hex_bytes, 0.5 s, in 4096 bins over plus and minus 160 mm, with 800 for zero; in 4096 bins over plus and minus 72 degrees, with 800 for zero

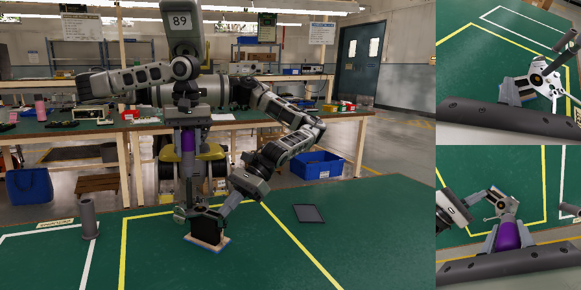R -79 220 704, 0 100 1, -96 0 -28, 36. L 14 370 658, -68 60 -43, -53 0 85, 0. Base. Camera 1234, 0 28 96, 100 1 0

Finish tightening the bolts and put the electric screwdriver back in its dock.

78C764792800800800C3A800800800800800800FFF800800800
